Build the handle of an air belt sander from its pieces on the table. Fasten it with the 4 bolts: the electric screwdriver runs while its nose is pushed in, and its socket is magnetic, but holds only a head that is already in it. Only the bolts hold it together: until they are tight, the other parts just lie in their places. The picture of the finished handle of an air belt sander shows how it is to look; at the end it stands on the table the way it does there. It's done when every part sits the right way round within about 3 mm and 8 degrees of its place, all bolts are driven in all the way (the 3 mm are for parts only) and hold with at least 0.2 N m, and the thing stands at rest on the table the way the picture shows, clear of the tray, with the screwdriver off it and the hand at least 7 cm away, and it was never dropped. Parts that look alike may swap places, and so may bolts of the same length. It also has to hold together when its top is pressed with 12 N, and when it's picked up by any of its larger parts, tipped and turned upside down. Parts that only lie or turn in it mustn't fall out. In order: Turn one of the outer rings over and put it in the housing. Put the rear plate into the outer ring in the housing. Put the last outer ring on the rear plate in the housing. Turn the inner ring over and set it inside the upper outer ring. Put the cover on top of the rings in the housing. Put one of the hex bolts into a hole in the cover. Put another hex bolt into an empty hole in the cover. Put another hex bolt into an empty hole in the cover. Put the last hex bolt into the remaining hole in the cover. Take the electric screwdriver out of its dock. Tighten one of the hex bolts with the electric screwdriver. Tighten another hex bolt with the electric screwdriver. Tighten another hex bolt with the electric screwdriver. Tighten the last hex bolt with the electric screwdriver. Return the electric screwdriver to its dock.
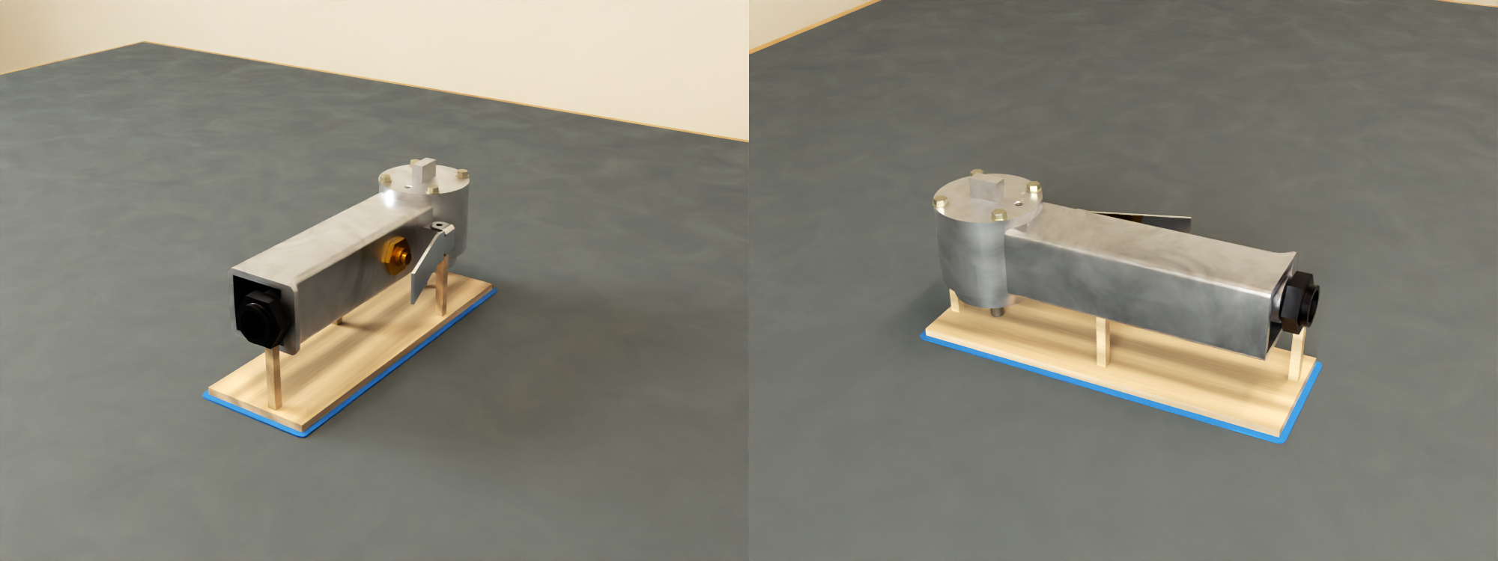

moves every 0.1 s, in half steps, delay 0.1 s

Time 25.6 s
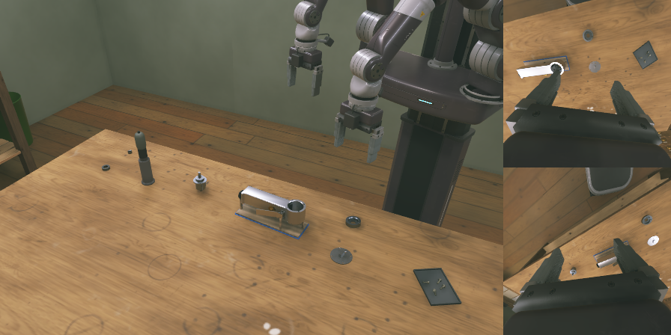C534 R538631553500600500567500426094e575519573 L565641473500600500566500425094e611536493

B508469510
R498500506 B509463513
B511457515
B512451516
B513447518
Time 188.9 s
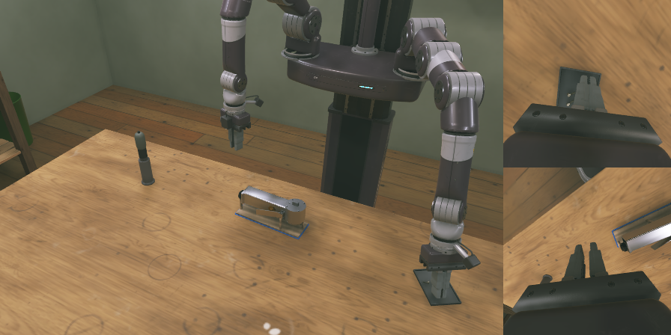C534 R486674532500600500569500427014e494548541 L617710415502595470400500493003e617594465

R564482426500498500500 L479460521500482508500e488458509
R568484426e564494459 L464464536503468512500e477462515
R568488426 L449470549505456516500e467466524
R566488428498502498500e561502473 L435476564507446520500
R566482424498504498500 L424476572509440522500
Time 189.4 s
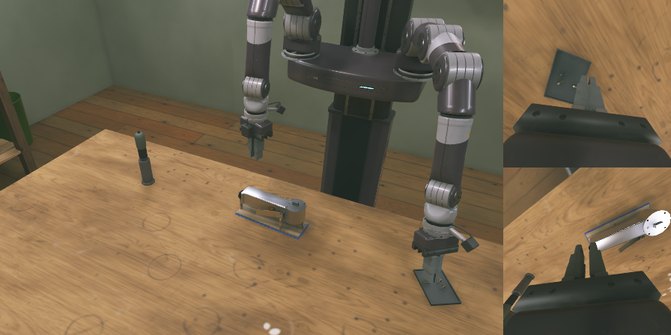C534 R501671515499600501570501428014e512547531 L611702419500596472404492474003e613583467

R568484422498506498500 L420480572507438524500
R570486424498506498500 L424486572505440524500
R566484426498508498500 L427484566499444526500
R561488433498510498500 L433484562493452524500
R543492452498508498500 L449486551493464520500
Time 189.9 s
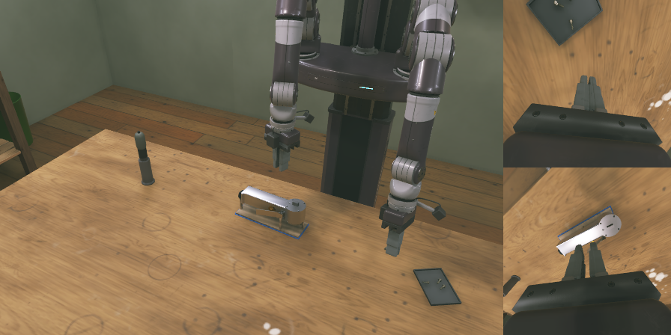C534 R521666491499600501566501425014e527547523 L589696438493596474440475424003e602577481

R525498473 L466492534495478516500
R515502483500504498500 L475494521495484514500
R513502483 L477494519495486512500
R513500483498502500500 L475494521495486512500
R515502487498502500500 L469492524495488514500e489494511
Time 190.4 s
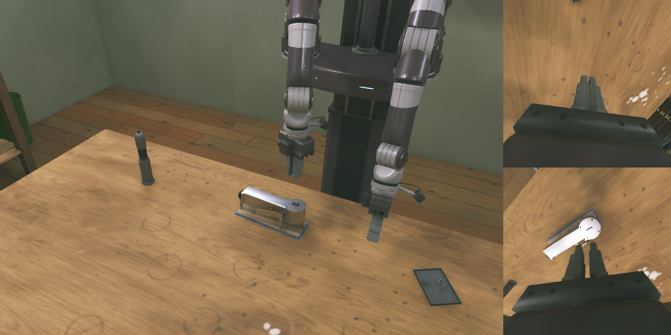C534 R528666483500600501562501421014e532551520 L579693446486593466463464414003e601579498

R515504487498504500500 L467488528493482518500e473474487
R513514487e508522492 L454482538490468529500e466472498
R507522490500502500500 L437480549492462542500e463484516
R504514498 L427476558497464550500e461490516
R500506502e500508498 L425474558501468554500
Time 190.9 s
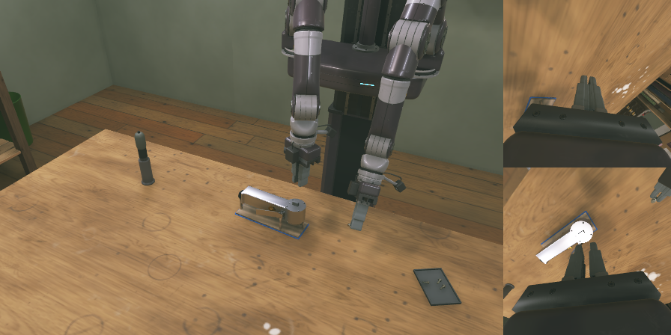C534 R532670478500600501560501420014e535555517 L567690455473585455497452412003e595575502

L425478560505470558500e463508522
L425476560509472560500
L423474560513476561500e463516526
L427478560517480559500e463522522
L435478550519484553500
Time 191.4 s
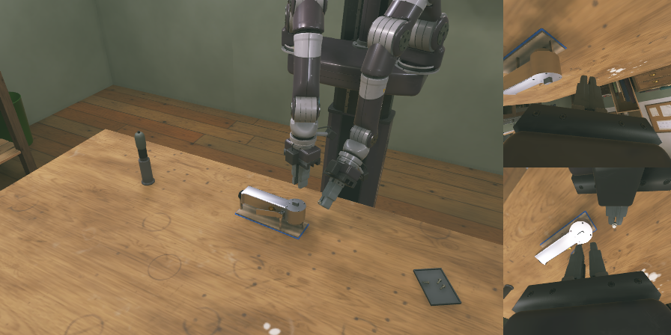C534 R532671478500600500559500420014e535555517 L547683471447567447546470416003e585576509

L452482539516490541500
R502498502 L467486526512496529500
L483492517507498518500
hold
hold
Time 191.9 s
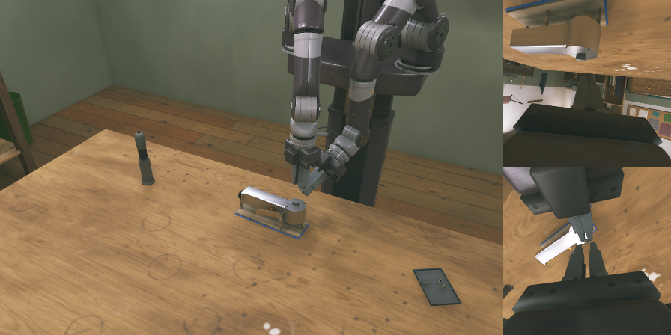C534 R532671478500600500560500420014e535555517 L535679480432553449559498419003e580580514

hold
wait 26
R500500502
R500502502
R498506502500500498500
R498510502
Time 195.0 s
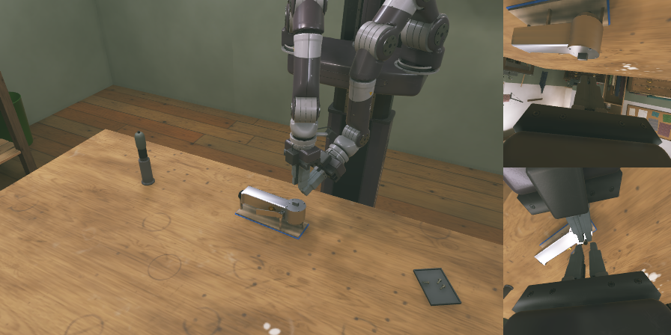C534 R532671478500600500560500420014e535556516 L535679480431552450559500419003e580580514

R498512502
R498512504
R500510504
hold
R500500502
